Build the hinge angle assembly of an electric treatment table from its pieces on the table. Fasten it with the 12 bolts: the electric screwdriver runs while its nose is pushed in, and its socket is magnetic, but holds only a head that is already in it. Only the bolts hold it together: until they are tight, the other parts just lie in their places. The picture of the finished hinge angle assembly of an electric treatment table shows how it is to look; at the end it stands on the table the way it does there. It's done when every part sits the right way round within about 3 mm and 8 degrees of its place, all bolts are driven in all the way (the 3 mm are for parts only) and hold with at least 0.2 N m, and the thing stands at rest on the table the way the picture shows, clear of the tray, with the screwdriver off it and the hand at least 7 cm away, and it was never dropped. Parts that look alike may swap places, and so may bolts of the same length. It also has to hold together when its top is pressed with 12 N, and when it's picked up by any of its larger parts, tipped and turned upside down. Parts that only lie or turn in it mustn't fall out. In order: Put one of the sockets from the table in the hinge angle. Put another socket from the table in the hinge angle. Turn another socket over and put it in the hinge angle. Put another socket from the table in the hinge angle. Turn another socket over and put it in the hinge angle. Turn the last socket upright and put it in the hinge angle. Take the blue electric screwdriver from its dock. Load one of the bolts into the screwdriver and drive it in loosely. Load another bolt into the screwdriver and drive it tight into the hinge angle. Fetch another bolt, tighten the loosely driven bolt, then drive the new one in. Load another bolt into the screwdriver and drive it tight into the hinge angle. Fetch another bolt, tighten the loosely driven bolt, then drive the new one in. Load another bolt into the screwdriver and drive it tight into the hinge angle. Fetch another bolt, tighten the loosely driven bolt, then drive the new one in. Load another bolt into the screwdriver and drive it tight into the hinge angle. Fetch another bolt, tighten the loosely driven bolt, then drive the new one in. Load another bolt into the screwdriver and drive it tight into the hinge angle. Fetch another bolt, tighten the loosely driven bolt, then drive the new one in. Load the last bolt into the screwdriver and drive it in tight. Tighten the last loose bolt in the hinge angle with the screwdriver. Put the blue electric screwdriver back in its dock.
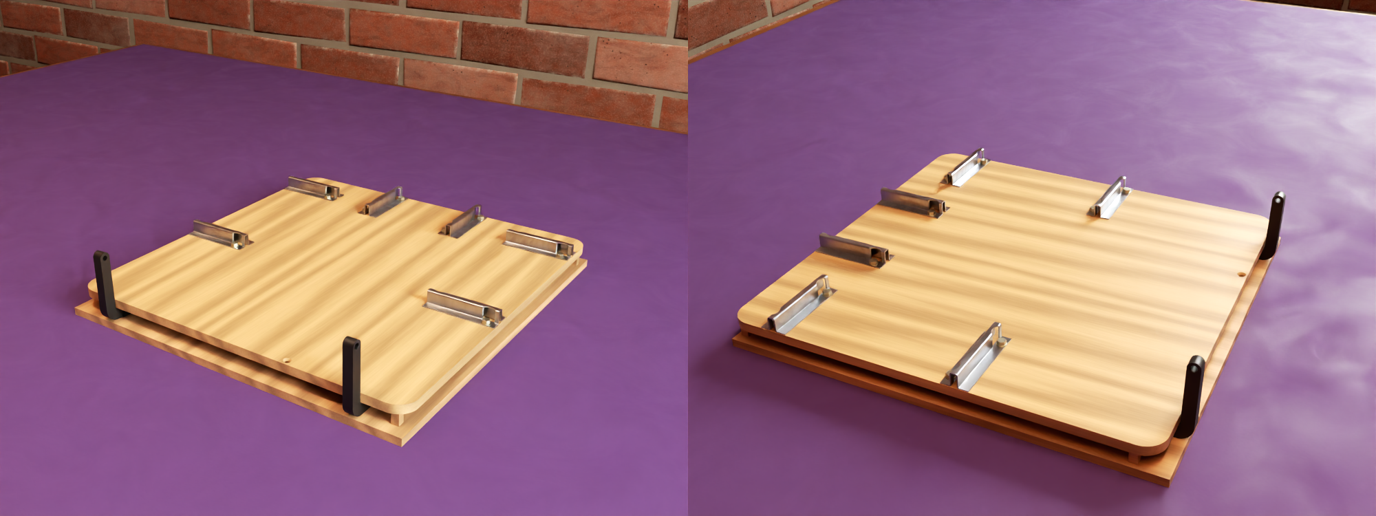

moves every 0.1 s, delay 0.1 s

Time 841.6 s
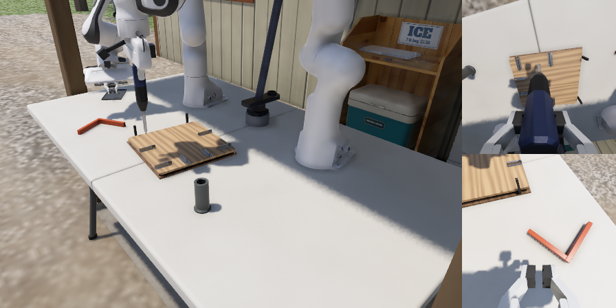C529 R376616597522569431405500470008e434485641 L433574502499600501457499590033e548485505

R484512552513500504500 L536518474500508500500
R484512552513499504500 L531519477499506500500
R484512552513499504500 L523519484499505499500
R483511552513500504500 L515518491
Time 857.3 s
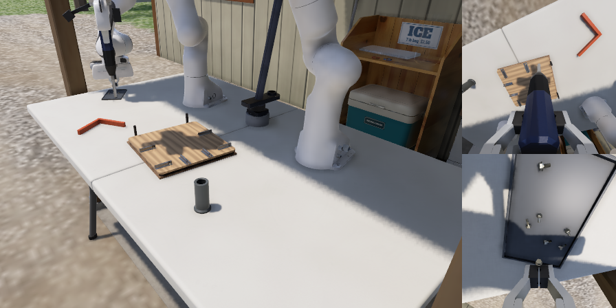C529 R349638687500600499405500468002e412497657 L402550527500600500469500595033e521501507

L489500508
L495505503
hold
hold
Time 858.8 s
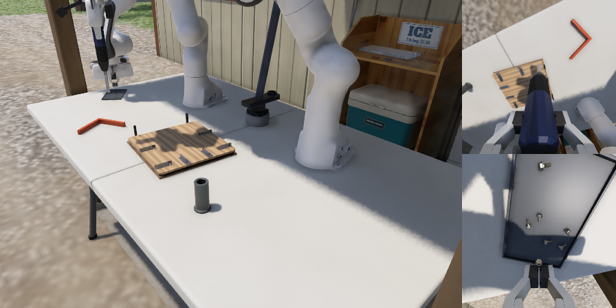C529 R349638687500600499405500468002e412497657 L397549531499600501470499595033e515507509

R501491496
R504489485497500499500
R509490470493500497500
R513491457490500496500
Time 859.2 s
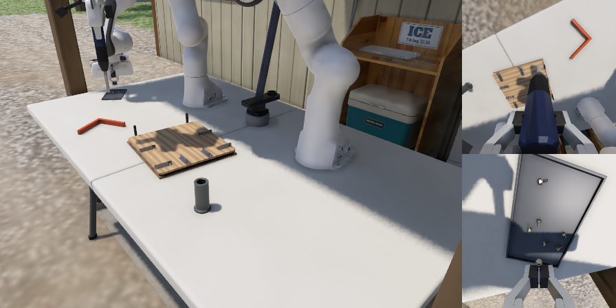C529 R350634683501600496405500468002e415495656 L397549531499600501470499595033e515507509

R515490451489500496500
R516490449488500496500
R515490449488500495500
R515490449487500495500
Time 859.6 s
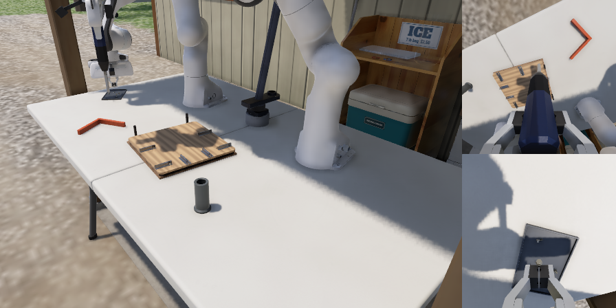C529 R357630663506598481405500468002e422491653 L397549531499600501470499595033e514507509

R516490449487500495500
R516490449488500496500
R516490449488500496500
R516490448487500496500
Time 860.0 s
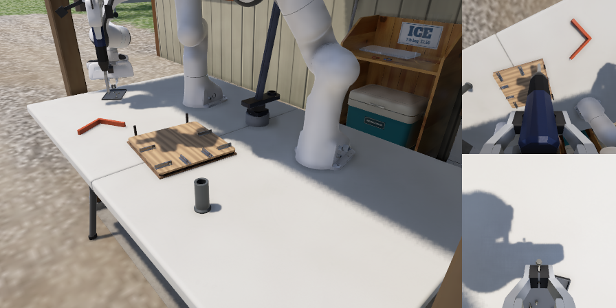C529 R363626642511593465405500469002e428487649 L397549531499600501470499595033e515507509

R516490449487500495500
R516490449488500495500
R516490448488500496500
R516490448487500496500
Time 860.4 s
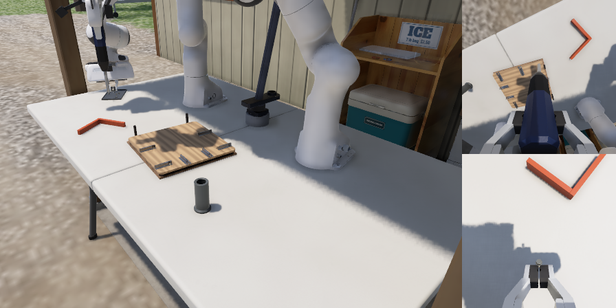C529 R369622620517585450405500469002e432486645 L397549531499600501470499595033e515507509

R517490449487500496500
R517490450487500496500
R516490449488500496500
R515490449488500495500
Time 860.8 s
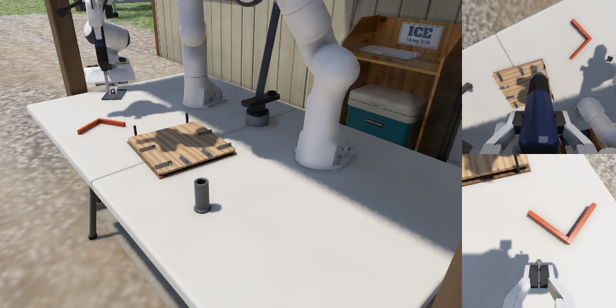C529 R376618599520574436405500469002e435485642 L397549531499600501470499595033e515507509

R515490449487500495500
R516489449487500496500
R516489449487500496500
R515489449488500496500
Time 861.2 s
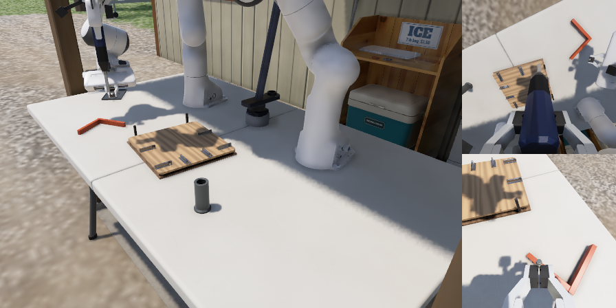C529 R382614578525561424405500469002e434486638 L397549531499600501470499595033e515507509

R515490449488501496500
R516489449488501496500
R516489449487500496500
R515490450487500496500
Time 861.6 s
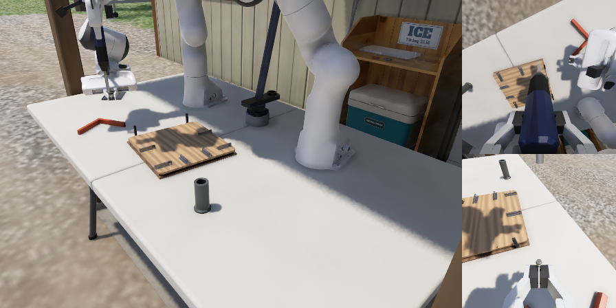C529 R389610557527546415405501470002e432487634 L397549531499600501470499595033e515507509

R514490451488501496500
R513491456489501497500
R512492462491500498500
R508494473493500498500
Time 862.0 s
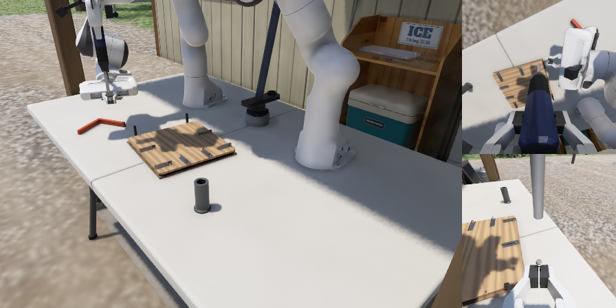C529 R394606538529530409405500470002e427490629 L397549531499600501470499595033e515507509

R505496482495501498500
R503498491
hold
R499499499
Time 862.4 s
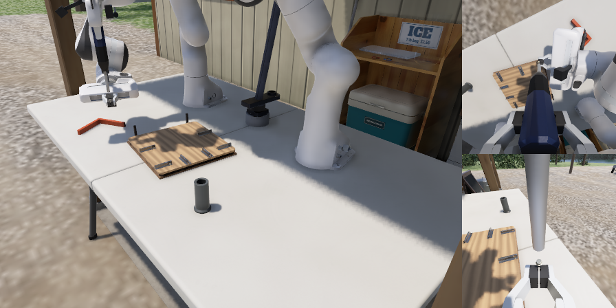C529 R396604531529524407404500471002e424492627 L397549531499600501470499595033e515507509

hold
hold
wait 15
L500500500499502500500
L500501500499504500500
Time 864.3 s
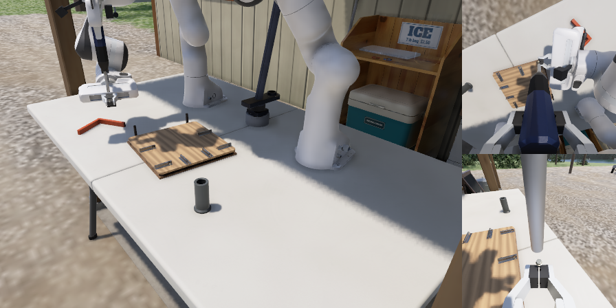C529 R396604531529525407404500471002e424492626 L397549531499600501470499595033e515507509

L500503500500507500500
L500504499500510500500
L500506498500512500500
L499506499500513500500
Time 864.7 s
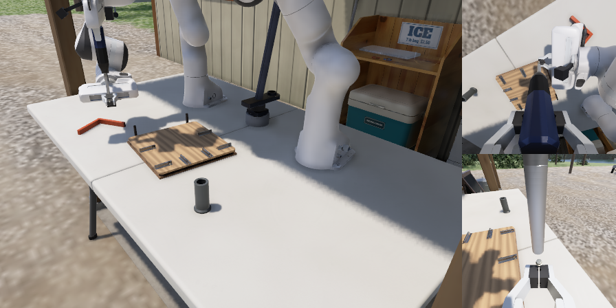C529 R396604531529525407404500471002e424492626 L397551531499600500479500598033e515507509

L499505499500512500500
L500504500500510500500
L500504500500506500500
L500504499500503500500
